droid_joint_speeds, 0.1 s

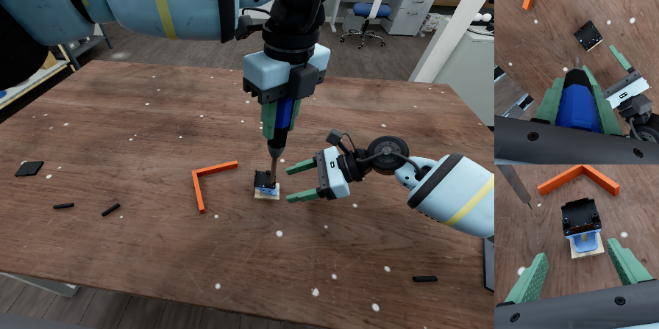R joints 91 37 -71 87 -66 54 -63, 550 -53 818, -2 83 -56, 100 3 0, 75. L joints 142 10 -95 81 -69 92 -69, 514 -1 1017, 0 0 -100, 64 -76 0, 33. Torso joints 355. Base. Head 8 48. Camera 210 11 1254, 66 9 -74, 14 -99 0

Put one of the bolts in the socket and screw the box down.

[-0.02, -0.29, -0.18, -0.31, -0.06, -0.17, -0.09, 0.32, -0.09, -0.14, -0.04, -0.44, -0.07, 0.04, -0.29, 1.00, 0.000, 0.000, 0.000, 0.00, 0.00, 0.00]
